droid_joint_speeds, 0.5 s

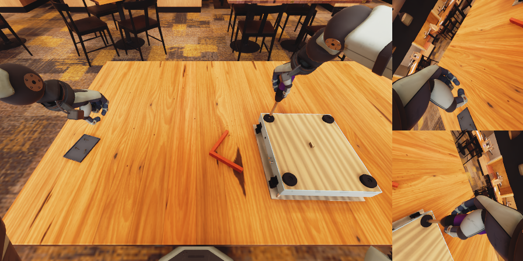R joints 138 34 47 82 57 -17 -60, 596 -277 205, -4 -18 -98, 96 25 -9, 25, tips 12 15 105, 18 53 106, 3 54 106, -10 46 103. L joints 162 -11 -38 119 -47 -14 -17, 472 268 204, 0 0 -100, -97 26 0, 4, tips 14 -28 90, 15 -51 92, 5 -36 62, -8 -34 56. Torso joints 587. Base. Head 0 50. Camera 131 -1 556, 64 0 -77, 0 -100 0

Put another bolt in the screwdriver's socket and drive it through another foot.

[0.17, -0.05, -0.01, -0.09, 0.11, -0.20, -0.09, 0.87, 0.000, 0.000, 0.000, 0.000, 0.000, 0.000, 0.000, 0.000, 0.000, 0.000, 0.000, 0.000, 0.00, 0.00, 0.00, 0.00, 0.00, 0.00, 0.00, 0.95, 0.000, 0.000, 0.000, 0.000, 0.000, 0.000, 0.000, 0.000, 0.000, 0.000, 0.000, 0.000, 0.000, 0.000, 0.000, 0.000, 0.00, 0.00]
